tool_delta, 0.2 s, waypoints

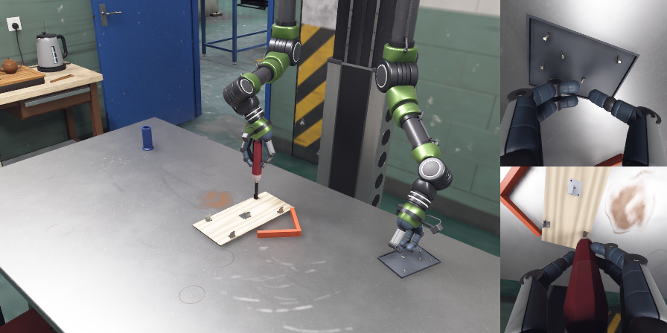R 36 684 1350, 0 100 0, -89 0 45, 19, tips 0 -18 144, 12 18 146, -12 18 145. L 440 809 1061, -5 100 1, -76 -3 -64, 12, tips 0 15 129, 12 -14 130, -12 -14 130. Base. Camera 836, 1 46 89, 100 -2 0

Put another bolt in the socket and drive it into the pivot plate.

R498501507500500500485t500520491i500483495m500486495 L499502501498499456501t500500500i500501500m500500500 B500500500
